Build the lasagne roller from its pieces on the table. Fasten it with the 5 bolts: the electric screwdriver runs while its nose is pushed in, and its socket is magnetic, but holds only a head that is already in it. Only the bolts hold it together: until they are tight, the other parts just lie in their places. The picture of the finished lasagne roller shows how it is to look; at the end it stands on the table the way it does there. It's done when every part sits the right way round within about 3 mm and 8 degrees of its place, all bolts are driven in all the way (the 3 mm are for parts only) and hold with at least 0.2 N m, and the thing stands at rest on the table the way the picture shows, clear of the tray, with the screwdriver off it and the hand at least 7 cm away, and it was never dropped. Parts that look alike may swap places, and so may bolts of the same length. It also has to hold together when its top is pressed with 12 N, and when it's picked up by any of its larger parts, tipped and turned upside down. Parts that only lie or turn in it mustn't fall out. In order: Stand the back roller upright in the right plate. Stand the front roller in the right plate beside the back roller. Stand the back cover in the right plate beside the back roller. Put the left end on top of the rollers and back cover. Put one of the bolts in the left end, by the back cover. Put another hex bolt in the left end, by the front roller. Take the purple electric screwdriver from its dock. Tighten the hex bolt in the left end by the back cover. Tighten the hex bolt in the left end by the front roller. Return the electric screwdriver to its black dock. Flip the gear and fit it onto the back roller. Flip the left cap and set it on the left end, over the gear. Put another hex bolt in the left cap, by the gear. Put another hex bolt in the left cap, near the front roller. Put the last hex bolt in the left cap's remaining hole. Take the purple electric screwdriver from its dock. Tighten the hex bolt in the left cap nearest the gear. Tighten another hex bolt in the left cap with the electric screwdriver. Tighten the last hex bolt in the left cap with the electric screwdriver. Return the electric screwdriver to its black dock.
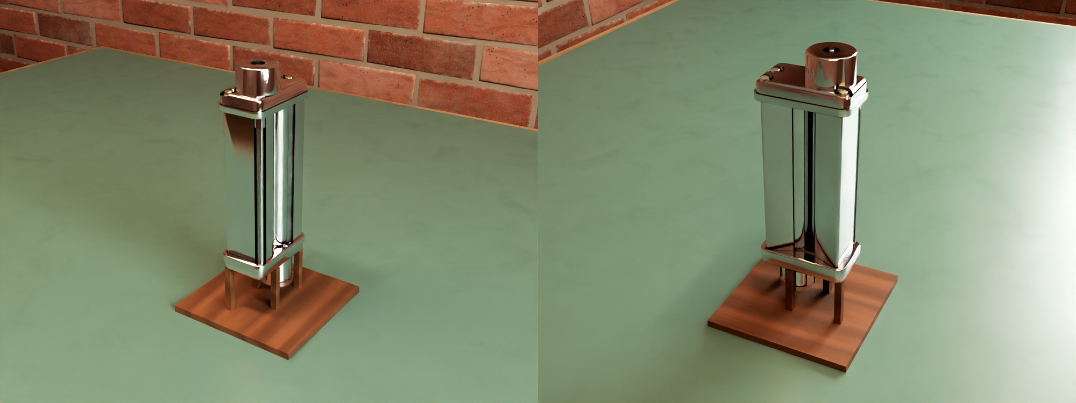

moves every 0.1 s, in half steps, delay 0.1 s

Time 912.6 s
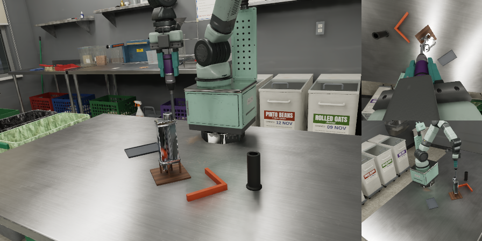C517 R489532478500600500401500517032e554447520

R501506498500500500500
hold
hold
R500504500
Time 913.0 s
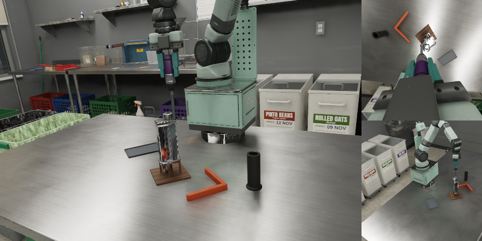C517 R489533478500600501401500517032e554447519

R500506500
hold
hold
hold
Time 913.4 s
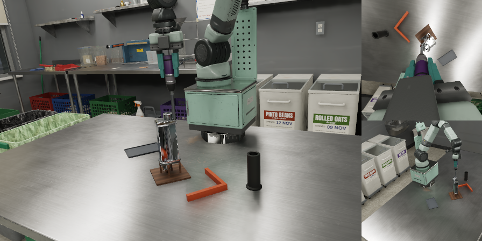C517 R489533478500600501401500517032e554447519

R500506500
hold
hold
R500506500
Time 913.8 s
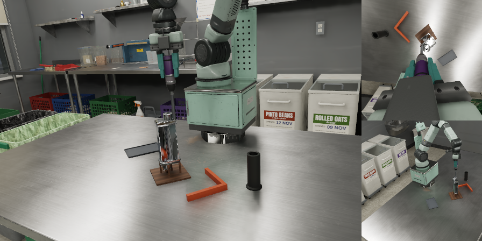C517 R489533478500600501401500517032e554448519

hold
hold
hold
R500506500
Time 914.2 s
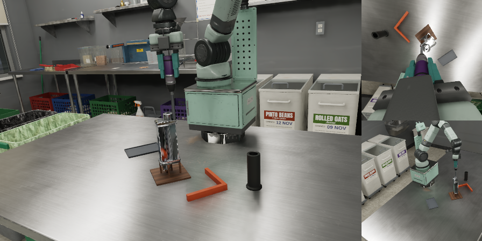C517 R489533478500600501401500517032e554448519

hold
hold
hold
R500506500
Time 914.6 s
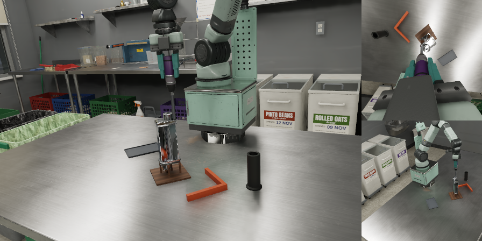C517 R489533478500600501401500517032e554448519

hold
hold
hold
R500506500
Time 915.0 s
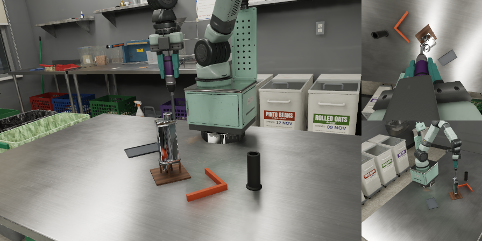C517 R489533478500600501401500517032e554448519

hold
hold
hold
R500506500
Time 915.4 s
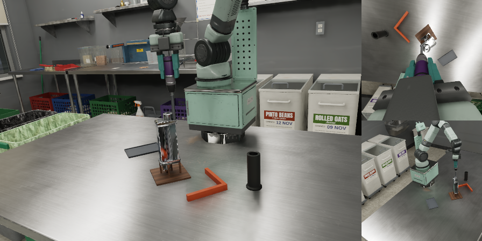C517 R489534478500600501401500517032e554448519

hold
hold
hold
hold
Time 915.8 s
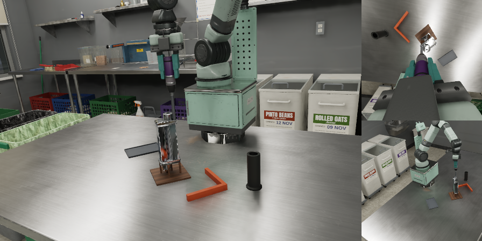C517 R489534478500600501401500517032e554448519

R500506500
hold
hold
hold
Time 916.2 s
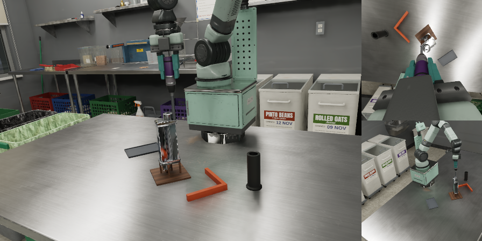C517 R489534478500600501401500517032e554448519

hold
Re575600411
hold
hold
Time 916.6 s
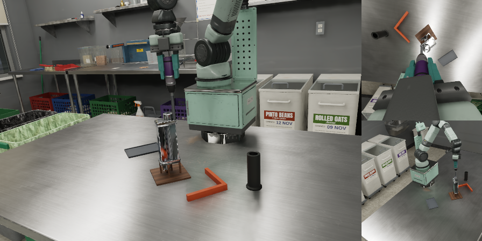C517 R489534479501600500402501517032e558452514

R501506498
R500508500
hold
hold
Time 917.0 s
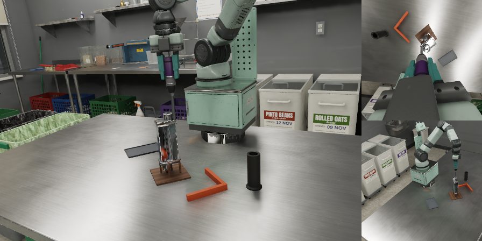C517 R489534478500600501401500517032e564460507

hold
hold
hold
hold
hold
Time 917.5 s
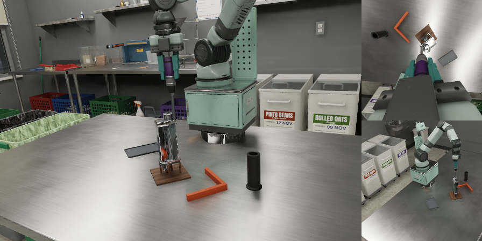C517 R489534478500600501401500517032e564460507

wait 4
Re506510492
R500500500
R500492500
R500484500
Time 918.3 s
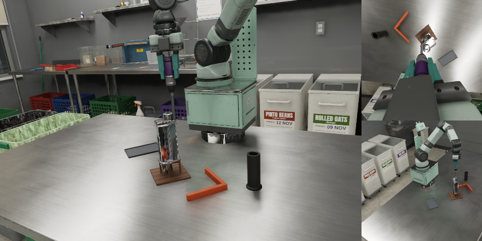C517 R489534478500600501401500517032e564461507

R498476499
R498466499
R498464499
R490470498
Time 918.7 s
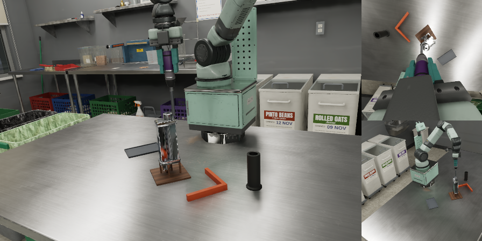C517 R489529478500600500401500517032e564460508

R480480496
R466490492
R459496488
R456498487
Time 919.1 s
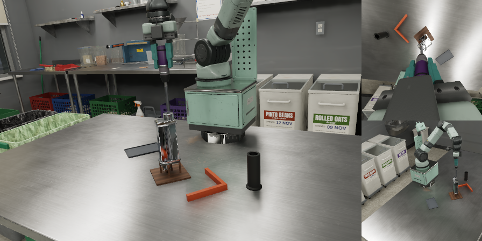C517 R484525477500600501401500517032e561459507

R457498488
R467504490
R479508493
R489512495
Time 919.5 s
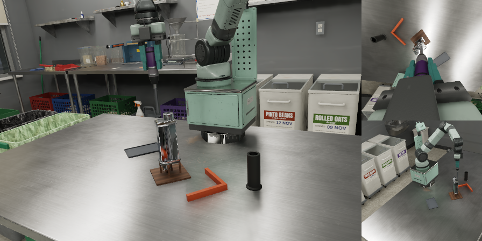C517 R476526475500600501401500517032e553460503

R496512498
R500514500
R500512500
R500508500
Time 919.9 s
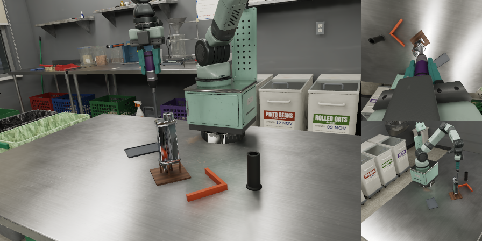C517 R475529474500600500401500517032e552461501

hold
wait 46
R500500500
R500502500
R500506500
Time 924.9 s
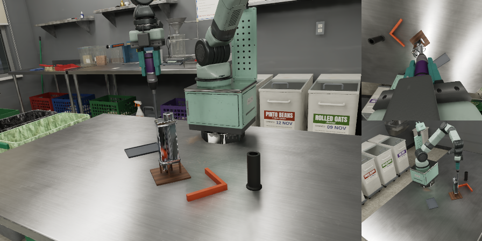C517 R475530474500600500401500517032e552462501

R500508500
R500508500
R500506500
R500506500
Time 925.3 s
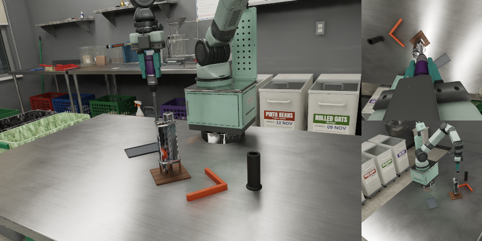C517 R475531474500600500401500517032e552462500

R500508500
hold
hold
hold
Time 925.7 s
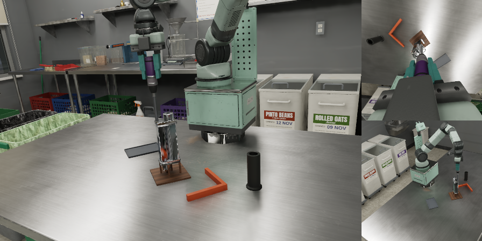C517 R475532474500600501401500517032e552463500

R500504500
R500506500
hold
hold
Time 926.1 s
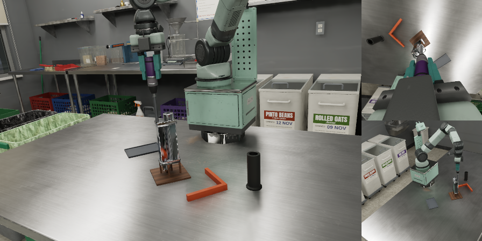C517 R475533474500600501401500517032e552463500

R500506500
hold
hold
R500506500
hold
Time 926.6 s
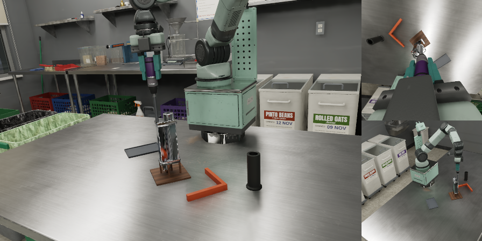C517 R475533474500600500401500517032e552463500

hold
R500506500
hold
hold
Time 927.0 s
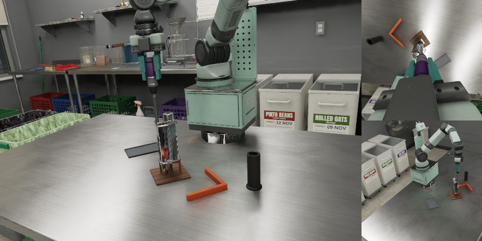C517 R475533474500600501401500517032e552463500

R500506500
hold
R500508500
hold
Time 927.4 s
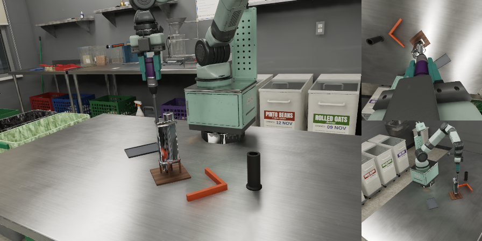C517 R475533474500600501401500517032e552463500

R500506500
hold
hold
R500506500
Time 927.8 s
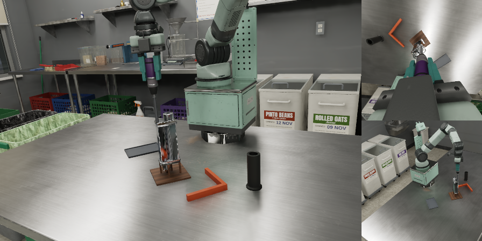C517 R475533474500600501401500517032e552463500

hold
hold
R500506500
R500508500
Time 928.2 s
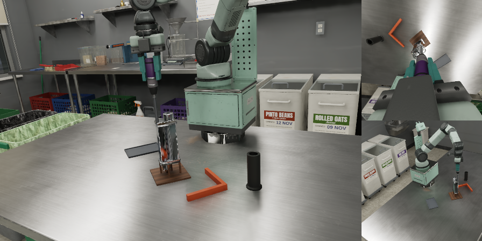C517 R475533474500600501401500517032e552463500

hold
R500506500
hold
hold
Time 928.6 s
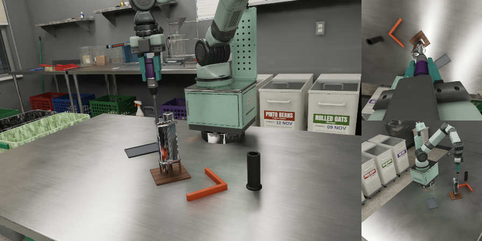C517 R475534474500600501401500517032e552463500

hold
R500506500
hold
R500508500
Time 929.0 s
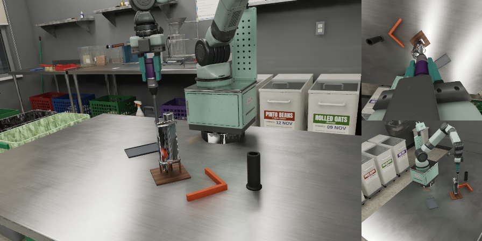C517 R475534474500600501401500517032e552463500

hold
R500506500
hold
hold
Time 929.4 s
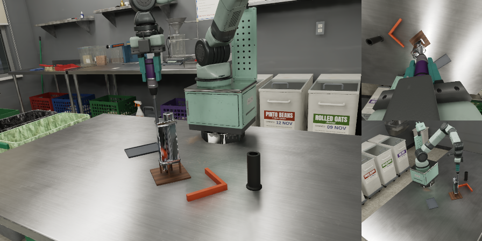C517 R475534474500600501401500517032e552463499

R500506500
hold
hold
R500506500
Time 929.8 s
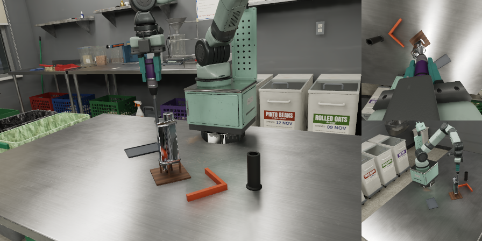C517 R475534474500600501401500517032e552463499

hold
hold
hold
hold
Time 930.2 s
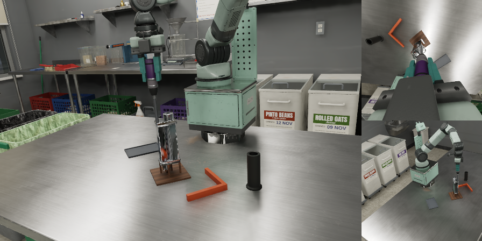C517 R475534474500600501401500517032e552463499

R500502500
R500494500
R500486500
R500478500
